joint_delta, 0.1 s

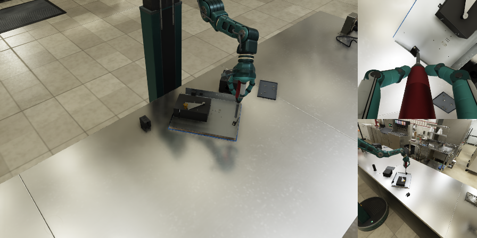R joints 15 44 53 -23 -63 -143, 638 -193 183, 1 0 -100, -66 75 0, 28, tips 0 -22 152, 21 12 151, -19 11 152. Torso joints 762. Base. Camera 1154 -1002 932, -54 48 -69, 67 74 0

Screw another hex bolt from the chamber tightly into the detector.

R500499502500499499485t501528484i475474479m524478481 B500500500
